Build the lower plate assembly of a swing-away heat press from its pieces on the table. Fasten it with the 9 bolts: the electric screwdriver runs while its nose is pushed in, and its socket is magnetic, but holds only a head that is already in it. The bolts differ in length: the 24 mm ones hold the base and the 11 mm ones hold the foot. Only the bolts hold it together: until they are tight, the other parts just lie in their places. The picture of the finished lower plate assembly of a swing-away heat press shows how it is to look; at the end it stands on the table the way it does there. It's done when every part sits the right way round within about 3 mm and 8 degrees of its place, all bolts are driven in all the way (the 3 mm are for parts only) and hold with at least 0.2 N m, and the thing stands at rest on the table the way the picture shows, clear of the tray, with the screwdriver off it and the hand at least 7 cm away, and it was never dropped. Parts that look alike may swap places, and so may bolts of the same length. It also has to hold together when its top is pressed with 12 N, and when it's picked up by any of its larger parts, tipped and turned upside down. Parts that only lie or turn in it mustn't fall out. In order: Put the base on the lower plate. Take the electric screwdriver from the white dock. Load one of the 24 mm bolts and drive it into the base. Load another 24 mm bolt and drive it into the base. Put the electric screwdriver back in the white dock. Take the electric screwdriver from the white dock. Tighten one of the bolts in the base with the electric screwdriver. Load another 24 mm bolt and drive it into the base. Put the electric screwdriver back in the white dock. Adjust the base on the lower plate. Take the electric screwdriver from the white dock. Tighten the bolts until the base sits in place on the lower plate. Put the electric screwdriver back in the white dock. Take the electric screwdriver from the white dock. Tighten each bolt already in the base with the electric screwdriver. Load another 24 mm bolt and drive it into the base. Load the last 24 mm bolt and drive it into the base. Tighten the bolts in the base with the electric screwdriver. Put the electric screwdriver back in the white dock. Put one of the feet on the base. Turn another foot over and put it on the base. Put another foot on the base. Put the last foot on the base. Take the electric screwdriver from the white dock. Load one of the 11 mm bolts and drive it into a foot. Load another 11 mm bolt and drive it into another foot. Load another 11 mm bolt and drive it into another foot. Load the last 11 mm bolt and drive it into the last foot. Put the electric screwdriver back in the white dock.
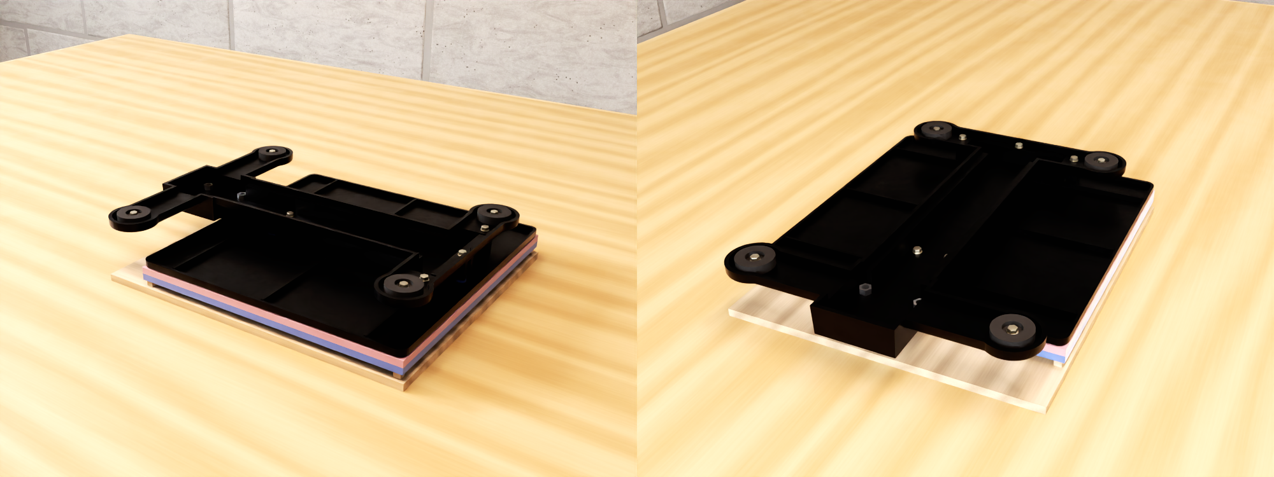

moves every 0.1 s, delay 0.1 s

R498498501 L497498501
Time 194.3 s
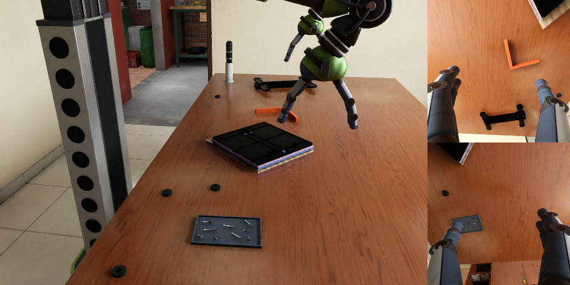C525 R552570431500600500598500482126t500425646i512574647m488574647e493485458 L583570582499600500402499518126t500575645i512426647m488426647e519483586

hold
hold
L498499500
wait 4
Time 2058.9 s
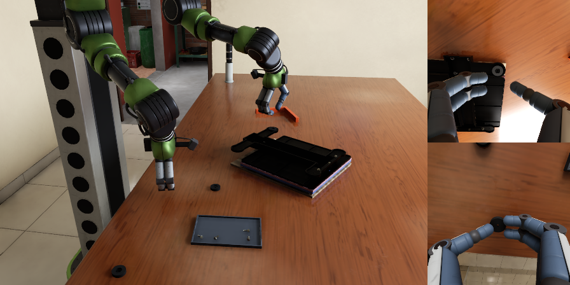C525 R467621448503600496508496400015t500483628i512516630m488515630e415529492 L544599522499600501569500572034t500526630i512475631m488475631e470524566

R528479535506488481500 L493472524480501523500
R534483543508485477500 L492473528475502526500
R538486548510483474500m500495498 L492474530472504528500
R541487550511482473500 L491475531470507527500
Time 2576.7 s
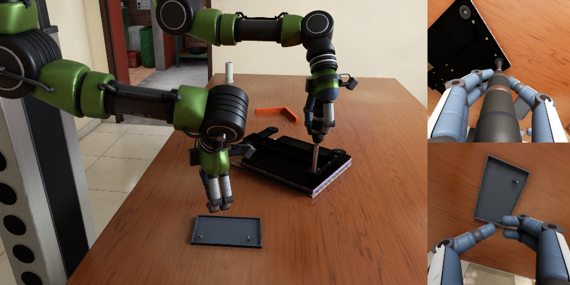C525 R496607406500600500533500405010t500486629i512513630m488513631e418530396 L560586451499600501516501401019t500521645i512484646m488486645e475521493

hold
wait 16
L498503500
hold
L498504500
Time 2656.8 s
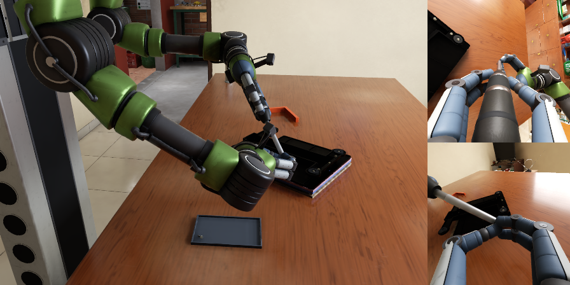C525 R536594429567534566566515426000t500497629i512504631m488504631e442526392 L525573449534569436481438424019t500521645i512484646m488486645e424529506

L498499500479460538500
Rt500501500i500498499m500498499 L498500500
Rt500502499i500498498 L498500499494488510500
L499500499501501498500
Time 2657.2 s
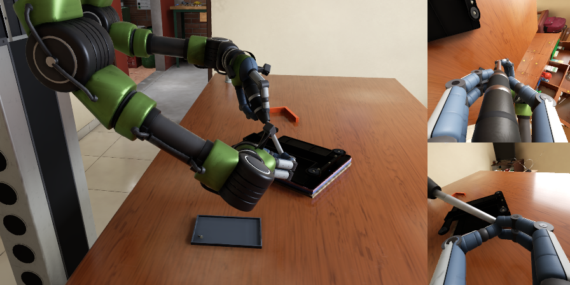C525 R535594429567534566566515426000t500496628i512504631m488504630e442526392 L524572449534568435539427444019t500521645i512484646m488486645e415528508

Rt500501500i500498499 L499500499503506494500
Rt500504498i500496498m500495498 L500500500503505495500
hold
L499500500
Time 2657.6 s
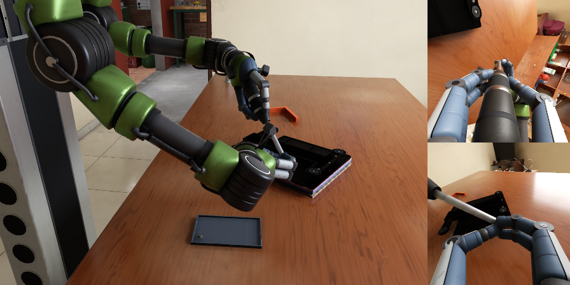C525 R536594429567534566566515426000t500497628i512504631m488504631e442526392 L524573449534567435534426441019t500521645i512484646m488486645e416528508

Ri500495497
hold
hold
hold
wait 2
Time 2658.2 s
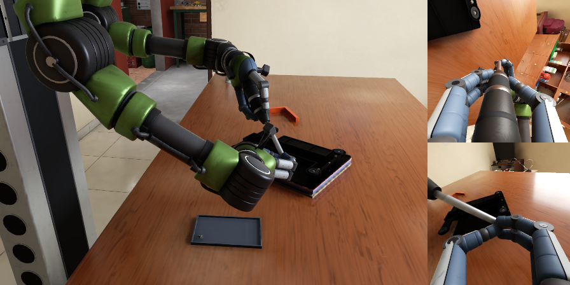C525 R536594429567534566566515426000t500497628i512504631m488503631e442526392 L524573449535567435532426441019t500521645i512484646m488486645e416528508

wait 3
Rt500503498i500496498
R500499500t500502499i500497498m500497498
hold
R500500499t500501500i500498499m500498499
R500501499
R500501498
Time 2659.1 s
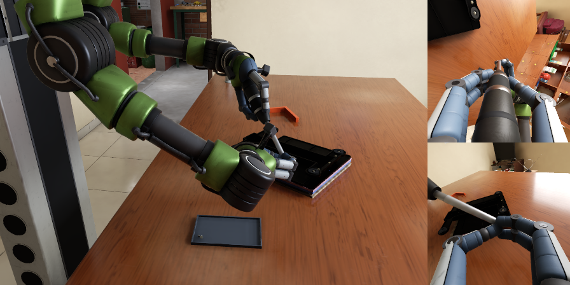C525 R536595429567534566566515426000t500497629i512504631m488504631e442526392 L524573449535567435532426441019t500521645i512484646m488486645e416528508

R500502498
R501502498t500498501i500500499m500500499
R501502497 L499498500
R501502497
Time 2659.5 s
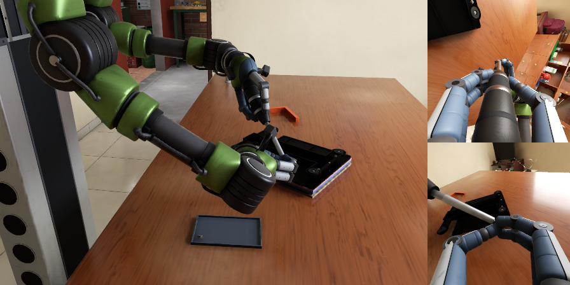C525 R536595429567534566566515426000t500496629i512504631m488504631e443526391 L524573449535568435533426441019t500521645i512484646m488486645e416528508

R501502497
R501502498
R501501498
R500501499t500501500
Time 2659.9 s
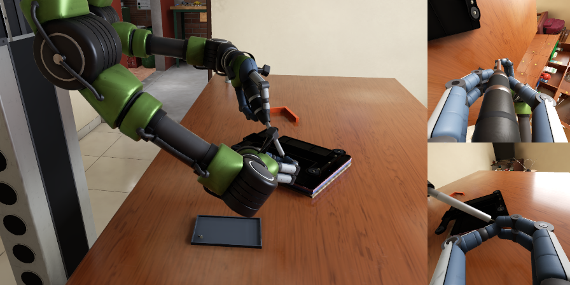C525 R537596428567534566566515426000t500495629i512504630m488504631e446525391 L525573449535568435533426441019t500521645i512483646m488486645e416528508

hold
hold
hold
hold
hold
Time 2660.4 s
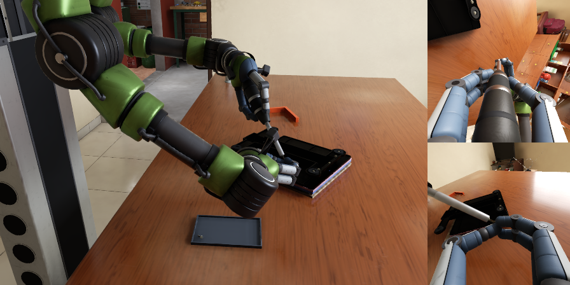C525 R537596428567534566566515426000t500496629i512504630m488505631e446525390 L524573449534568435533426441019t500521645i512483646m488486645e416528508

hold
hold
hold
hold
hold
hold
hold
hold
hold
hold
hold
hold
Lm500521490
hold
hold
hold
hold
hold
hold
hold
hold
hold
hold
hold
hold
hold
hold
hold
hold
hold
hold
hold
hold
hold
hold
hold
hold
hold
hold
hold
hold
hold
hold
hold
hold
hold
hold
hold
Lt500469484
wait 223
Li500528486
hold
hold
hold
hold
hold
hold
hold
hold
hold
hold
hold
hold
hold
hold
hold
hold
hold
hold
hold
hold
hold
hold
hold
hold
hold
hold
hold
hold
hold
hold
hold
hold
hold
hold
hold
hold
hold
hold
hold
hold
hold
hold
hold
hold
hold
hold
hold
hold
hold
hold
hold
hold
hold
hold
hold
hold
Rt500499500m500499500
Rt500497500i500502500m500501500
Rt500495500i500505500m500504500
Rt500494500i500505500m500505499
Rt500496500i500504500m500504500
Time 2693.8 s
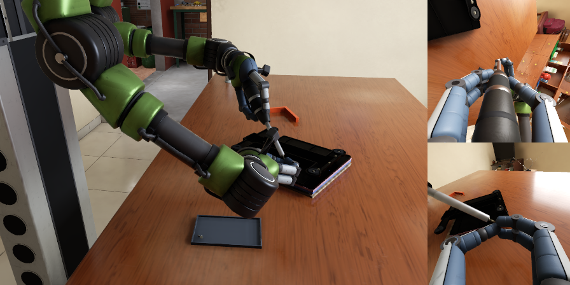C525 R537596428567534566566515426000t500492629i512506630m488507631e446525390 L524573449534568435533426441019t500521645i512484646m488486645e416528508

hold
Rt500498500i500503500m500503500
Rt500498500m500502500 L498498501
R498499500t500497500i500503500m500503500 L498497502
R497498499 L498496503
R495497496t500498500 L499494505
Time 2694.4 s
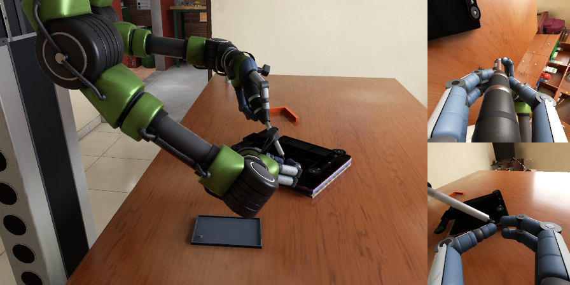C525 R537596428567534566566515426007t500487629i512512630m488512631e446525390 L524573449534568435533426441019t500521645i512484646m488486645e416528508

R493496493i500501500 L502493506
R490496490 L507492508
R486496487499500501500 L514491508
R483497484497502503500 L520491510501500500500
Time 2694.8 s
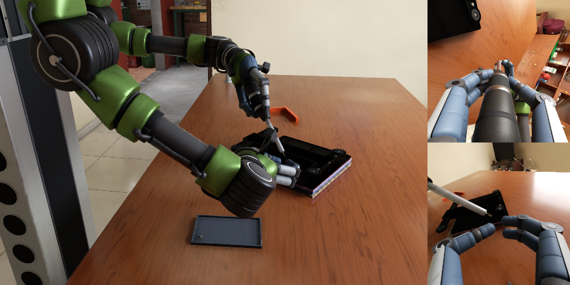C525 R535596426567534566566515426010t500486629i512513630m488513631e444526390 L525571451534568435533426441019t500521645i512484646m488486645e416528507

R478498483493504507500 L525492514502500500500
R473499484490508512500 L526493520504500500500
R467500486486511518500 L524495529508500500500
R463501488485515523500 L519496539511500501500
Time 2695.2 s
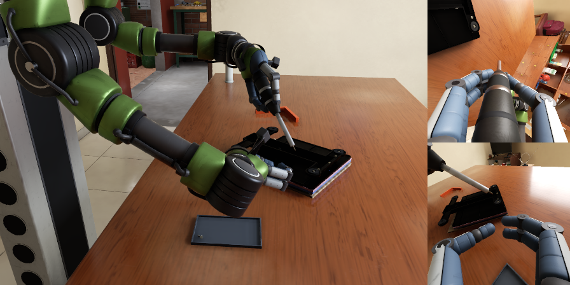C525 R528596420566544560561515422010t500486629i512513630m488513631e428529393 L533569455534569436533428439019t500521645i512484646m488486645e424529505

R461501489484519527500 L514498549515500502500
R460502490485523530500 L511499556517499503500
R461502491487526531500 L509500560520499504500
R461503491489528531500 L508500561521499506500
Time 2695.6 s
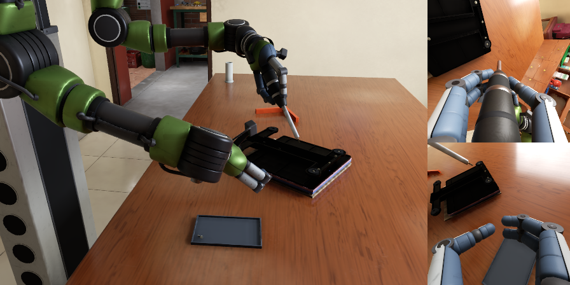C525 R518597416561568541543515411010t500486629i512513630m488513631e414530397 L537569468533577445534436431019t500521645i512484646m488486645e427530504

R462504492492530530500 L507500562522500508500
R462505492494531529500 L507500562522499510500
R463505492496533528500 L507500563522499511500
R463504492497534527500 L507500562522498513500
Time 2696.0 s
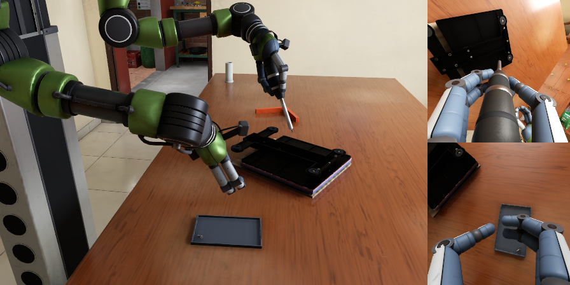C525 R506599413543589516509514401010t500486629i512513630m488513631e401529399 L540570487527589464538456419019t500521645i512484646m488486645e434530504

R464504491498536525500 L507501562521498515500
R465505491500537523500 L507502559520498517500
R467506492501536520500 L506504553518497516500
R470508493502534517500 L505508544515497515500
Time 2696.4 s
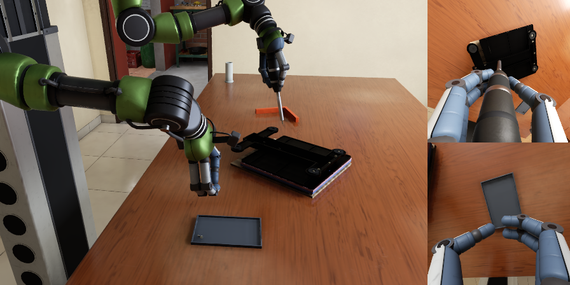C525 R493601409518598501464507407010t500486629i512513630m488513631e393527398 L542571509512599487545483412019t500521645i512484646m488486645e447530508

R474511494502530514500 L504513533511498512500
R479514494501524510500 L502517523508499508500
R485516496501516507500 L501518513505499505500
R490515497501510504500 L499517506
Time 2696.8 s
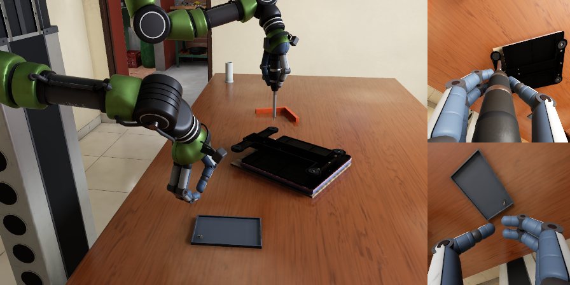C525 R486604407503600499437501423010t500486629i512513630m488513631e389526398 L543575520499600499548500412019t500521645i512484646m488486645e454528510

R495512498 L499513502
R498509499 L499509500
hold
hold
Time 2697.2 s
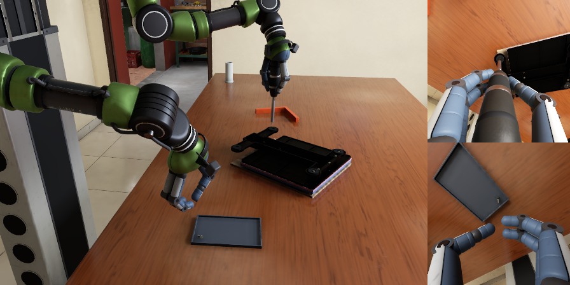C525 R484608407500600500432500427010t500486629i512513630m488513631e390526398 L543580521498600501548502412019t500521645i512484646m488486645e454528510

hold
hold
hold
hold
hold
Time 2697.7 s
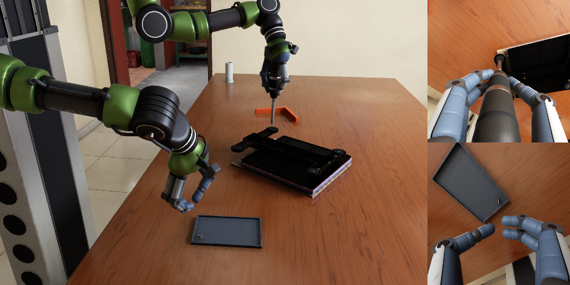C525 R484609407500600500432500427010t500486629i512513630m488513631e390527398 L543580521498600501548502412019t500521645i512484646m488486645e454528510

hold
hold
hold
hold
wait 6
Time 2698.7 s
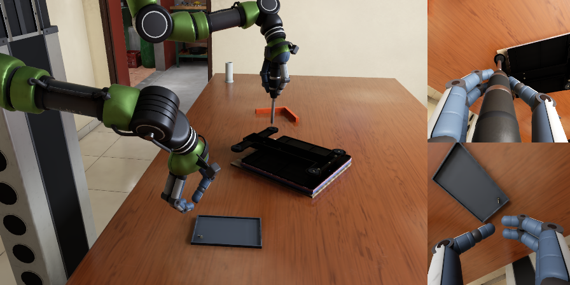C525 R484609407500600500432500427010t500486629i512513630m488513631e390527398 L543580521498600501548502412019t500521645i512484646m488486645e454528510

hold
hold
hold
Lt500469485
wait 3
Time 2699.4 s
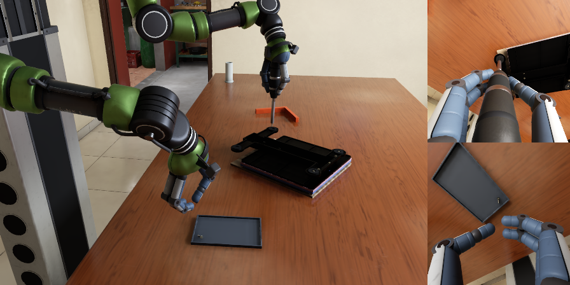C525 R484609407500600500432500427010t500486629i512513630m488513631e390527398 L543580521498600501548502412019t500521645i512484646m488486645e454528510

hold
hold
hold
hold
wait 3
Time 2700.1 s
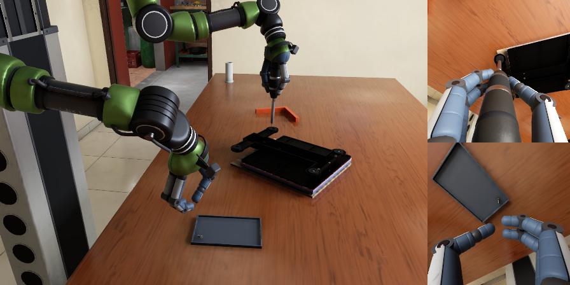C525 R484609407500600500432500427010t500486629i512513630m488513631e390527398 L543580521498600501548502412019t500521645i512484646m488486645e454528510

hold
hold
hold
hold
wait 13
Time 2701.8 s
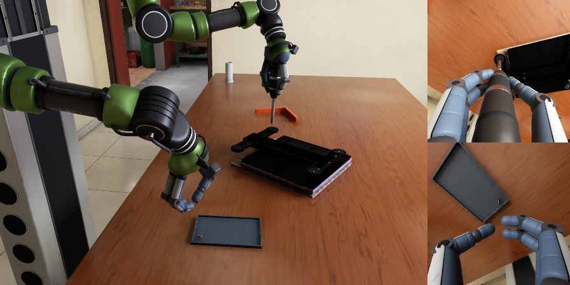C525 R484609407500600500432500427010t500486629i512513630m488513631e390527398 L543580521498600501548502412019t500521645i512484646m488486645e454528510

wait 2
L499499499
L499500499
L500502500
L501503500
L501503500
L500503500
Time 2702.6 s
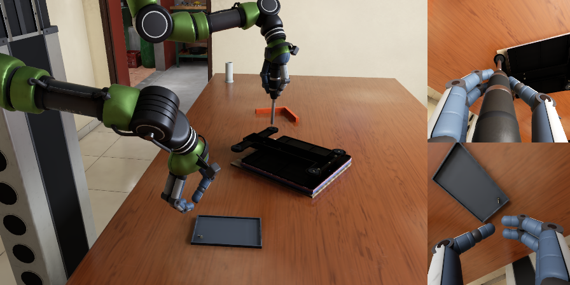C525 R484609407500600500432500427010t500486629i512513630m488513631e390527398 L544581521498600501548502412019t500521645i512484646m488486645e454528510

L500502499
L499502500
L499501500
L499501500
